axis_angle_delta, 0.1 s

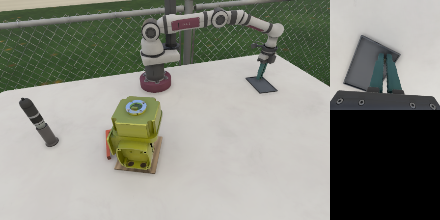R 113 559 15, -1 0 -100, -32 95 0, 6. Camera 866 -125 561, -74 15 -65, 22 97 -4

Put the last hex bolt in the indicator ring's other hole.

position: 0.0 0.0 0.1; rotation: 0.41 0.82 0.40 0.1; gripper: 0.0
